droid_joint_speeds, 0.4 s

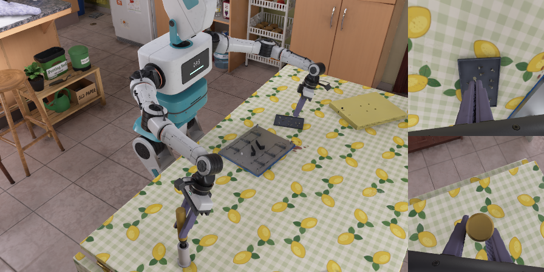R joints 99 43 -109 31 -98 96 -74, 523 -617 177, -20 -35 -92, -86 51 0, 31. L joints 68 50 -68 66 88 -98 39, 493 375 50, -21 -16 -97, 42 -90 6, 2. Torso joints 318. Base. Camera 1045 -1211 1153, -46 65 -61, 82 57 -2

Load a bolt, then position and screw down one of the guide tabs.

[0.20, -0.29, -0.02, -0.58, -0.06, 0.20, -0.40, 1.00, -0.21, 0.27, 0.14, 0.64, 0.36, 0.39, -0.54, 1.00, -0.009, 0.000, 0.000, 0.000]
